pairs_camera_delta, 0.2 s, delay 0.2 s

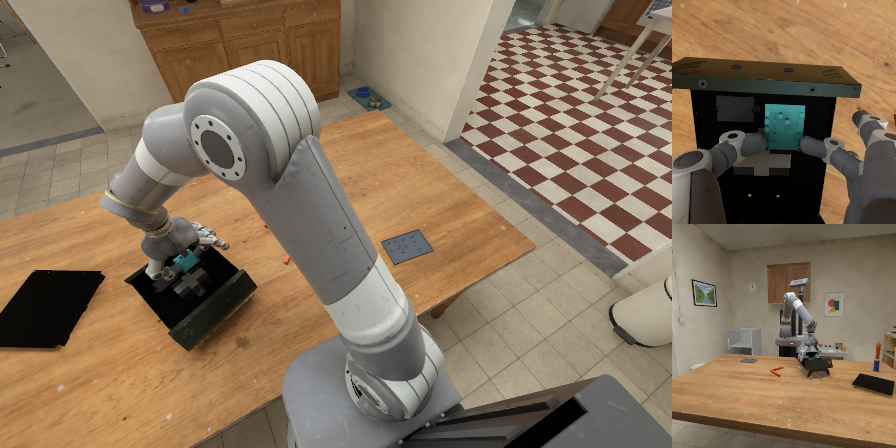R -401 102 756, -8 54 84, 63 -62 46, 38, tips 0 -32 158, 30 95 176, 0 29 160, -30 94 176. Base. Camera 782, 0 -62 -79

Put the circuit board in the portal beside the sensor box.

position x=-6 y=+5 z=+18 rotation rx=-0.7 ry=-0.4 rz=-0.6 grip=-15 thumb thumb_x=+0 thumb_y=+7 thumb_z=-3 index index_x=+0 index_y=+0 index_z=+0 middle middle_x=+0 middle_y=-13 middle_z=-6 | base forward=+0 left=+0 turn_left=+0.0
